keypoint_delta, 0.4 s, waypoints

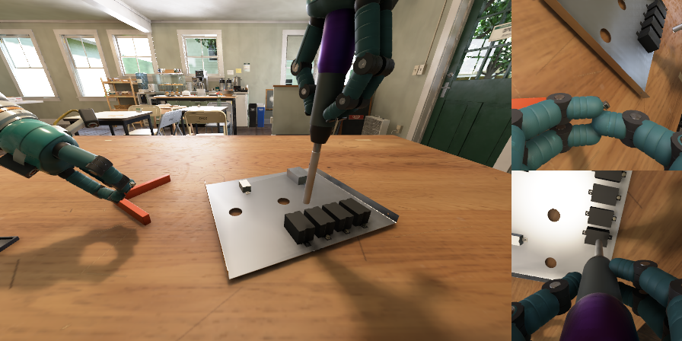R 84 18 236, -5 100 2, 55 5 -83, 20, tips 0 -19 145, 12 18 146, -12 19 147. L -197 147 247, 77 64 6, 55 -62 -56, 0, tips 0 5 129, 12 -4 130, -12 -4 130. Base. Head 0 24. Camera 230, 0 41 91, 100 0 0

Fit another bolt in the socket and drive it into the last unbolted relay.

R443465522461491474462497519t500530484i500477490m500472487 L519514511519466503523469504t500499498i500501500m500501499 B500500500 E500500
